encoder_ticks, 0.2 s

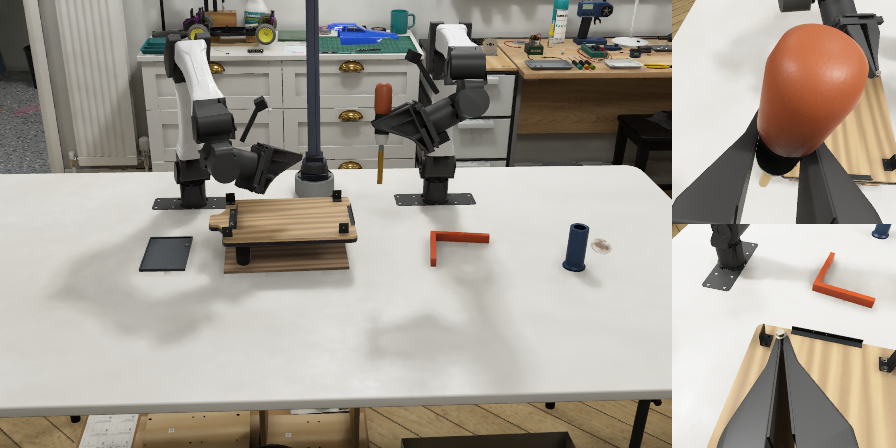R joints 18 6 111 58 22 83, 290 -43 212, -25 89 -37, 92 34 19, 2. L joints 2 6 85 69 26 97, 391 117 320, 12 -90 -42, -97 -2 -24, 29. Camera 1876 -40 835, -90 5 -44, 5 100 0
2250,2120,3310,2705,2295,2997,2,2070,2118,3016,2831,2349,3147,29

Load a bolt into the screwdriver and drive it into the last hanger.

2250,2120,3310,2705,2294,2998,0,2144,2103,3016,2831,2348,3147,19
